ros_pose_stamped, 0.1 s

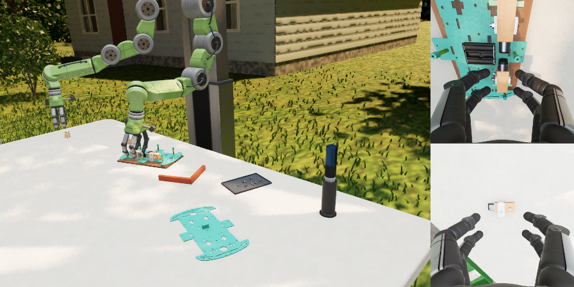R 535 -419 74, 4 9 -100, 42 90 10, 75, tips 18 -46 147, 18 45 147, -18 45 147, -18 -45 147. L 458 168 42, 7 -17 -98, 92 38 0, 43, tips 18 30 146, 18 -30 147, -18 -29 147, -18 30 147. Base. Camera 1157 1428 550, -64 -70 -33, -72 69 -5
right_pose: {position: {x: 0.5346, y: -0.4190, z: 0.0740}, orientation: {x: 0.217, y: 0.975, z: 0.049, w: 0.010}}
right_gripper: {position: 0.0750}
right_thumb: {thumb_x: 0.0184, thumb_y: -0.0456, thumb_z: 0.1469}
right_index: {index_x: 0.0184, index_y: 0.0454, index_z: 0.1470}
right_middle: {middle_x: -0.0184, middle_y: 0.0453, middle_z: 0.1469}
right_ring: {ring_x: -0.0184, ring_y: -0.0453, ring_z: 0.1469}
left_pose: {position: {x: 0.4583, y: 0.1682, z: 0.0422}, orientation: {x: 0.553, y: 0.828, z: -0.050, w: 0.075}}
left_gripper: {position: 0.0432}
left_thumb: {thumb_x: 0.0182, thumb_y: 0.0296, thumb_z: 0.1463}
left_index: {index_x: 0.0184, index_y: -0.0296, index_z: 0.1468}
left_middle: {middle_x: -0.0184, middle_y: -0.0294, middle_z: 0.1467}
left_ring: {ring_x: -0.0184, ring_y: 0.0298, ring_z: 0.1465}
base: {forward: 0.0000, left: 0.0000, turn_left: 0.000}

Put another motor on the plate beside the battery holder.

right_pose: {position: {x: 0.5358, y: -0.4186, z: 0.0581}, orientation: {x: 0.221, y: 0.974, z: 0.045, w: 0.010}}
right_gripper: {position: 0.0753}
right_thumb: {thumb_x: 0.0184, thumb_y: -0.0459, thumb_z: 0.1469}
right_index: {index_x: 0.0184, index_y: 0.0461, index_z: 0.1470}
right_middle: {middle_x: -0.0184, middle_y: 0.0460, middle_z: 0.1469}
right_ring: {ring_x: -0.0184, ring_y: -0.0460, ring_z: 0.1469}
left_pose: {position: {x: 0.4582, y: 0.1675, z: 0.0531}, orientation: {x: 0.554, y: 0.828, z: -0.050, w: 0.075}}
left_gripper: {position: 0.0438}
left_thumb: {thumb_x: 0.0182, thumb_y: 0.0298, thumb_z: 0.1463}
left_index: {index_x: 0.0184, index_y: -0.0293, index_z: 0.1468}
left_ring: {ring_x: -0.0184, ring_y: 0.0294, ring_z: 0.1465}
base: {forward: 0.0000, left: 0.0002, turn_left: 0.000}
